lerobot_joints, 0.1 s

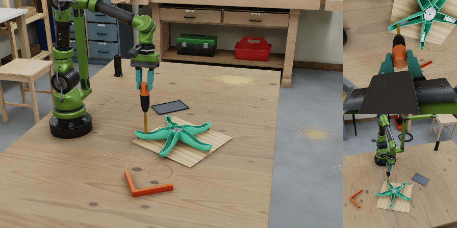R joints -1 0 2 111 -35 84 -108, 327 -18 228, 0 -17 -99, 100 1 0, 31. Camera 788 -1380 809, -23 87 -44, 97 25 -1
{"j1.pos": -1.0, "j2.pos": 0.1, "j3.pos": 2.4, "j4.pos": 110.5, "j5.pos": -34.6, "j6.pos": 83.5, "j7.pos": -107.9, "grip.pos": 33}

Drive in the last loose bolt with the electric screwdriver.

{"j1.pos": -0.9, "j2.pos": 0.3, "j3.pos": 2.3, "j4.pos": 111.2, "j5.pos": -34.0, "j6.pos": 82.3, "j7.pos": -107.5, "grip.pos": 23}
